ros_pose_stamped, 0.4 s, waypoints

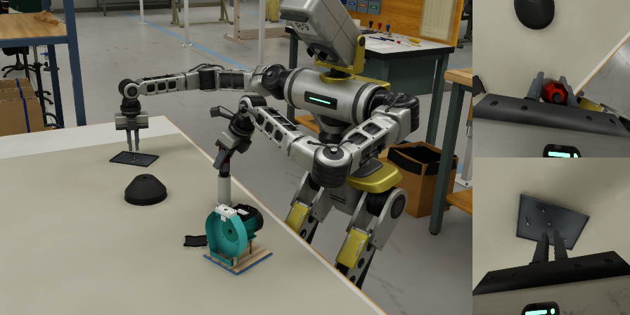R 371 -604 50, -1 0 -100, -86 51 0, 11. L 358 -149 132, 13 -46 -88, -96 -27 0, 30. Base. Camera 1278 920 724, -62 -68 -38, -74 67 1
right_pose: {position: {x: 0.3711, y: -0.6037, z: 0.0503}, orientation: {x: 0.497, y: -0.868, z: -0.001, w: 0.004}}
right_gripper: {position: 0.0113}
left_pose: {position: {x: 0.3582, y: -0.1486, z: 0.1319}, orientation: {x: 0.772, y: -0.585, z: 0.200, w: 0.149}}
left_gripper: {position: 0.0301}
base: {forward: 0.0000, left: 0.0000, turn_left: 0.000}

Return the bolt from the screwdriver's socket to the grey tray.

right_pose: {position: {x: 0.3710, y: -0.6036, z: 0.0505}, orientation: {x: 0.496, y: -0.868, z: -0.001, w: 0.003}}
left_pose: {position: {x: 0.3576, y: -0.1479, z: 0.1319}, orientation: {x: 0.772, y: -0.585, z: 0.200, w: 0.149}}
left_gripper: {position: 0.0561}
base: {forward: -0.0002, left: 0.0000, turn_left: 0.000}
